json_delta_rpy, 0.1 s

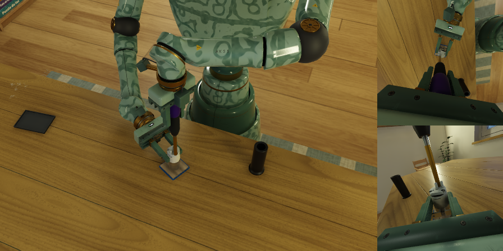R 471 -17 64, 49 86 -14, 87 -50 0, 35. L 481 -1 247, 1 -2 -100, -90 44 -1, 35. Base. Camera 1075 285 989, -60 -25 -76, -37 93 -1

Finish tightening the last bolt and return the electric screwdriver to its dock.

{"right": {"grip": 0.30}, "left": {"position": {"x": -0.1, "y": -0.1, "z": -1.4}, "grip": 0.22}}
